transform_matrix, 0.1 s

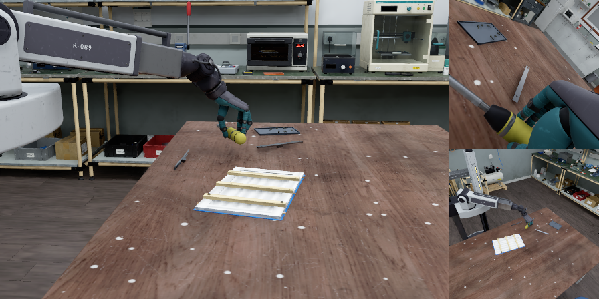R 510 529 828, 1 0 -100, 91 41 1, 28, tips 16 21 123, 23 63 123, 4 64 123, -12 64 119, -27 60 108. Base. Camera 605 -920 1165, -8 96 -26, 100 9 0
matrix: -0.414 0.910 0.008 0.510 0.910 0.414 -0.002 0.529 -0.005 0.006 -1.000 0.828; gripper: 0.028; thumb: 0.016 0.021 0.123; index: 0.023 0.063 0.123; middle: 0.004 0.064 0.123; ring: -0.012 0.064 0.119; little: -0.027 0.060 0.108
base: 0.000 0.000 0.000

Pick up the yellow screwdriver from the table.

matrix: -0.415 0.910 0.008 0.509 0.910 0.415 -0.002 0.529 -0.005 0.006 -1.000 0.850; gripper: 0.013; thumb: 0.018 0.061 0.105; index: 0.020 0.043 0.116; middle: 0.005 0.051 0.117; ring: -0.012 0.060 0.118
